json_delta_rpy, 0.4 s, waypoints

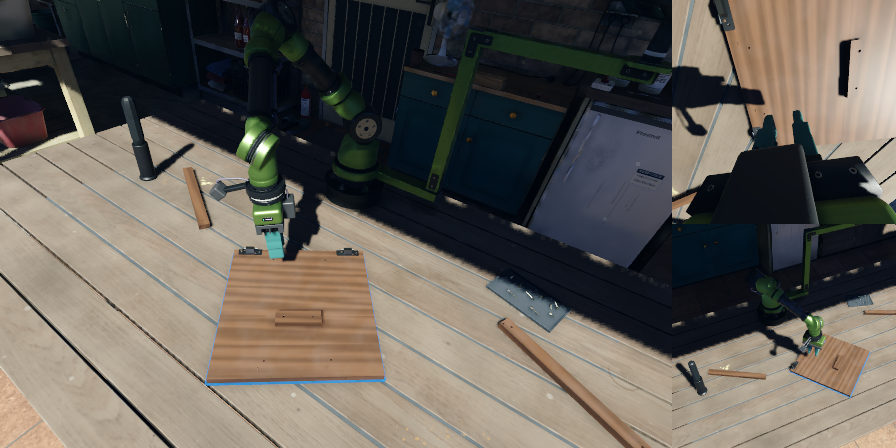R 387 54 92, -8 8 -99, 76 65 -1, 25. Camera 792 431 593, -67 -40 -62, -57 82 8

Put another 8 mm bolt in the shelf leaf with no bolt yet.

{"arm": {"position": {"x": -47.1, "y": 141.5, "z": 0.2}, "rotation": {"roll": -6.1, "pitch": -5.5, "yaw": 7.2}, "grip": 0.21}}
